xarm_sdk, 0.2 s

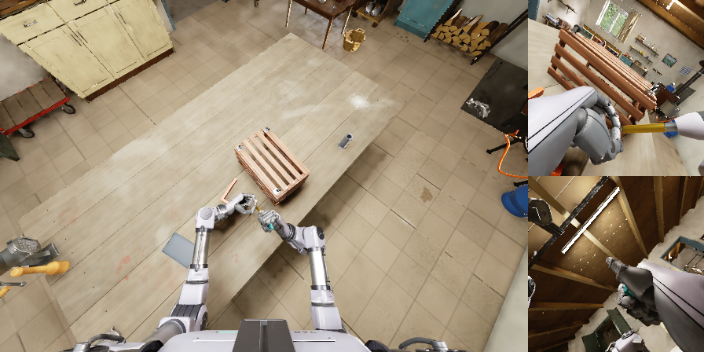R 261 30 270, -27 90 33, 80 2 60, 0, tips 68 94 80, 21 32 66, 5 29 60, -10 27 56, -27 38 70. L 373 34 86, -21 -91 -37, -98 19 7, 0, tips 16 -40 108, 21 -51 110, 5 -44 68, -12 -41 60, -27 -39 55. Base. Head 0 69. Camera 216 0 869, 36 0 -93, 0 -100 0
right.set_servo_cartesian([260.9, 30.4, 270.3, 60.9, -46.7, -141.1])
right.set_gripper_position(0)
right.move_thumb(67.7, 94.1, 79.8)
right.move_index(20.7, 32.2, 66.1)
right.move_middle(5.0, 29.4, 60.0)
right.move_ring(-10.4, 27.3, 56.0)
right.move_little(-26.9, 38.1, 69.6)
left.set_servo_cartesian([372.8, 33.9, 85.6, 168.9, -67.9, -90.8])
left.set_gripper_position(0)
left.move_thumb(15.7, -40.1, 108.4)
left.move_index(21.2, -51.5, 109.9)
left.move_middle(5.0, -43.6, 68.0)
left.move_ring(-11.5, -41.0, 60.4)
left.move_little(-27.3, -38.6, 54.6)
base.move(0.0, 0.0, 0.0)
head.move(0.0, 68.8)

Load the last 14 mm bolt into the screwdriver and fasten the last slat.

right.set_servo_cartesian([261.0, 30.5, 270.8, 61.3, -46.6, -141.4])
right.set_gripper_position(4)
right.move_thumb(64.2, 95.1, 79.6)
right.move_index(20.6, 34.0, 64.0)
right.move_middle(5.0, 32.8, 58.3)
right.move_ring(-10.4, 29.5, 52.2)
right.move_little(-27.0, 38.6, 66.5)
left.set_servo_cartesian([372.2, 33.2, 87.2, 168.8, -67.9, -90.7])
left.move_thumb(16.9, -42.0, 107.8)
left.move_index(21.2, -47.5, 106.9)
left.move_middle(5.0, -43.6, 67.9)
left.move_ring(-11.5, -41.1, 60.3)
left.move_little(-27.3, -38.6, 54.5)
